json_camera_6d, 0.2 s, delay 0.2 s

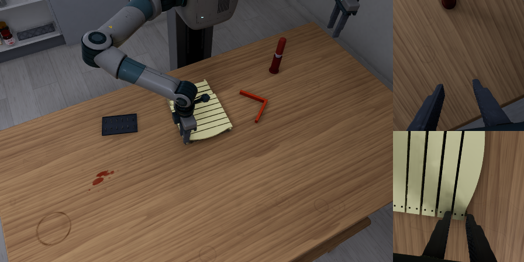R -47 22 1303, -4 57 82, 35 78 -52, 27. L 602 -444 1425, -2 57 82, -13 -82 56, 52. Base. Camera 1133, 2 -57 -82
{"right": {"position": [-0.047, 0.022, 1.303], "rotation": [0.936, -0.269, 0.226, 0.350, 0.778, -0.522], "gripper": 0.027}, "left": {"position": [0.602, -0.444, 1.425], "rotation": [-0.991, 0.097, -0.090, -0.130, -0.816, 0.563], "gripper": 0.052}, "base": [0.000, 0.000, 0.000]}

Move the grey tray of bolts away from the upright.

{"right": {"position": [-0.046, -0.007, 1.261], "rotation": [0.936, -0.269, 0.226, 0.350, 0.778, -0.522], "gripper": 0.027}, "left": {"position": [0.602, -0.473, 1.383], "rotation": [-0.991, 0.097, -0.089, -0.131, -0.816, 0.563], "gripper": 0.052}, "base": [0.000, 0.000, 0.000]}
